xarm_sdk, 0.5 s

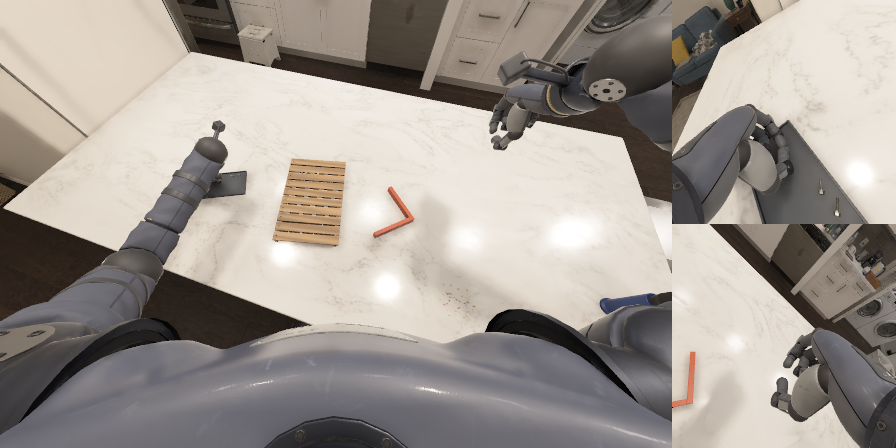R 471 -329 274, 0 0 -100, 98 -21 0, 6, tips 18 32 106, 18 63 108, 7 43 74, -10 40 66, -21 39 60. L 595 396 0, 17 -1 -99, -10 -100 0, 0, tips 18 -41 105, 19 -54 107, 7 -45 63, -10 -42 56, -21 -41 51. Base. Camera 114 -2 598, 46 -1 -89, -2 -100 0
right.set_servo_cartesian([471.3, -328.9, 274.3, 179.9, 0.2, 77.7])
right.set_gripper_position(57)
right.move_thumb(17.7, 31.6, 106.1)
right.move_index(17.7, 62.5, 108.2)
right.move_middle(6.5, 43.5, 73.7)
right.move_ring(-9.7, 40.5, 65.8)
right.move_little(-21.0, 38.8, 59.6)
left.set_servo_cartesian([595.2, 396.1, 0.3, -179.9, -9.9, -5.6])
left.set_gripper_position(0)
left.move_thumb(18.0, -40.9, 105.4)
left.move_index(19.2, -53.8, 107.1)
left.move_middle(6.6, -44.9, 62.7)
left.move_ring(-10.4, -42.3, 56.1)
left.move_little(-21.4, -41.1, 51.0)
base.move(0.0, 0.0, 0.0)

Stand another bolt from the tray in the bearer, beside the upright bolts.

right.set_servo_cartesian([471.1, -328.9, 274.5, 179.9, 0.2, 77.7])
right.set_gripper_position(58)
right.move_index(17.5, 62.2, 108.2)
right.move_middle(6.5, 43.7, 73.7)
right.move_ring(-9.8, 39.8, 65.6)
right.move_little(-20.8, 38.8, 59.7)
left.set_servo_cartesian([595.4, 396.8, 17.9, -179.9, -10.0, -5.7])
left.move_thumb(18.4, -45.2, 102.8)
left.move_index(19.9, -49.5, 104.9)
left.move_middle(6.6, -44.7, 63.3)
left.move_ring(-10.7, -42.5, 55.8)
left.move_little(-21.1, -41.5, 51.0)
